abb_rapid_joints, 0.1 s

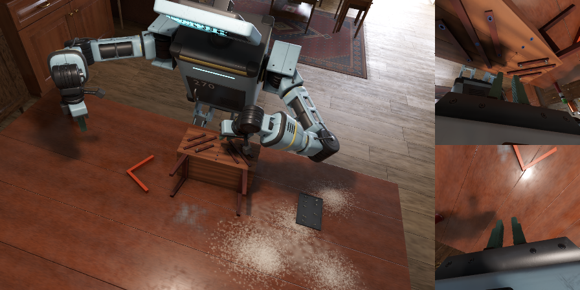R joints 115 57 -69 94 -91 108 -101, 524 -366 236, 0 0 -100, 67 74 -1, 18. L joints 92 43 -52 124 -71 95 106, 353 118 206, -31 -42 -85, 48 -85 24, 20. Torso joints 383. Base. Camera 1159 258 1019, -67 -14 -73, -30 95 9
T_ROB_R: MoveAbsJ [115.0,57.2,-69.1,94.5,-90.6,107.8,-100.8], vmax, fine, tool0;
T_ROB_R: g_MoveTo 18.3;
T_ROB_L: MoveAbsJ [92.1,43.1,-52.3,123.8,-71.3,95.3,105.6], vmax, fine, tool0;
T_ROB_L: g_MoveTo 20.0;
Set_torso [382.9];
Set_base [0.0,0.0,0.0];

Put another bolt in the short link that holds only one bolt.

T_ROB_R: MoveAbsJ [115.0,57.2,-69.1,94.5,-90.6,107.9,-100.8], vmax, fine, tool0;
T_ROB_L: MoveAbsJ [87.8,50.9,-46.7,123.4,-69.8,95.7,86.0], vmax, fine, tool0;
Set_base [0.0,0.1,0.0];
